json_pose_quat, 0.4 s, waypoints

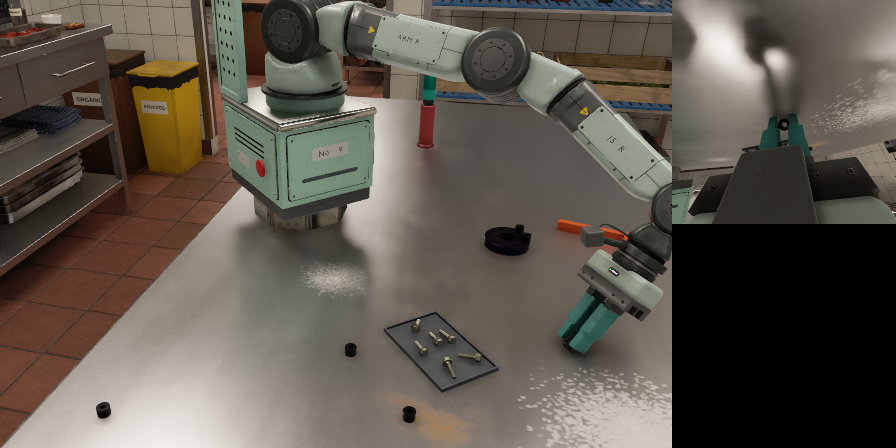R 113 -609 779, -55 14 -82, -24 -97 0, 15. Camera -540 -1012 1318, 47 76 -46, 85 -53 0
{"arm": {"position": [0.113, -0.609, 0.779], "rotation": [0.036, -0.948, 0.116, 0.296], "gripper": 0.015}}

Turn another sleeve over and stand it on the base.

{"arm": {"position": [0.113, -0.610, 0.778], "rotation": [0.034, -0.947, 0.115, 0.297], "gripper": 0.026}}
